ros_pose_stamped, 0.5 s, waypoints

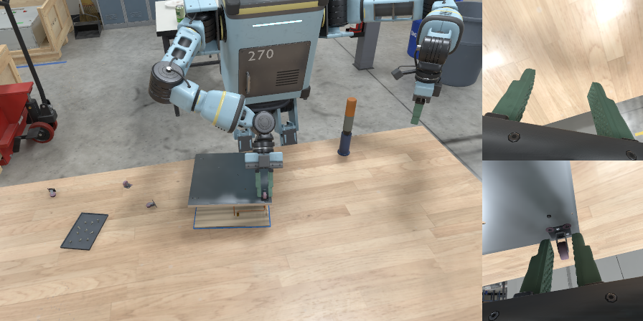R 564 -151 136, 60 -11 -79, 19 98 0, 22. L 479 352 281, 0 0 -100, -81 58 0, 60. Base. Camera 1379 -349 927, -77 12 -62, 19 98 -4
right_pose: {position: {x: 0.5639, y: -0.1514, z: 0.1362}, orientation: {x: 0.088, y: 0.941, z: -0.030, w: 0.324}}
right_gripper: {position: 0.0222}
left_pose: {position: {x: 0.4794, y: 0.3516, z: 0.2812}, orientation: {x: -0.457, y: 0.889, z: -0.001, w: 0.001}}
left_gripper: {position: 0.0598}
base: {forward: 0.0000, left: 0.0000, turn_left: 0.000}

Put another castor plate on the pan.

right_pose: {position: {x: 0.5508, y: -0.1524, z: 0.1565}, orientation: {x: 0.094, y: 0.942, z: -0.027, w: 0.321}}
base: {forward: 0.0000, left: -0.0002, turn_left: 0.000}
